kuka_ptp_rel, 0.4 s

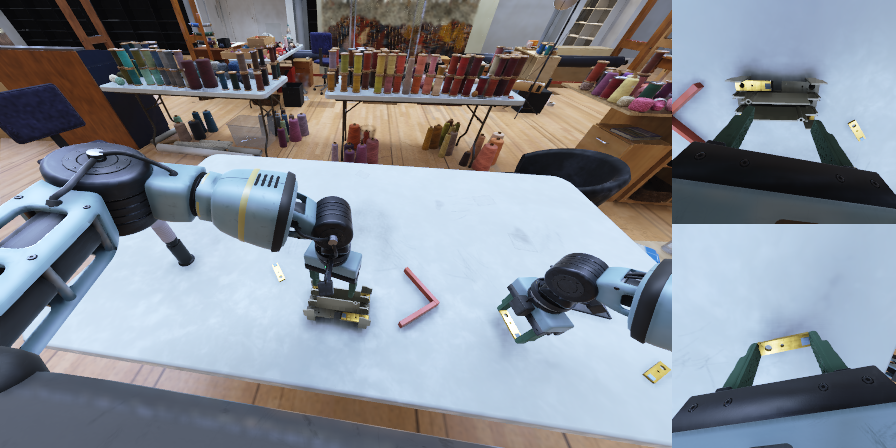R joints 106 64 -113 101 82 -62 -60, 448 -393 38, 0 1 -100, -99 -15 0, 67. L joints 114 20 -108 101 -91 72 68, 445 52 121, -1 0 -100, 23 97 0, 79. Torso joints 445. Base. Head 7 45. Camera 173 10 601, 70 9 -70, 13 -99 0

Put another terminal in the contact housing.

R: PTP_REL {A1 1.72, A2 -7.56, A3 1.92, A4 7.04, A5 -2.14, A6 -4.46, A7 38.36}
R: GRIP(57.1)
L: PTP_REL {A1 0.47, A2 9.39, A3 -2.42, A4 -2.99, A5 0.81, A6 -1.90, A7 -28.59}
SET_torso({t1 -1.2})
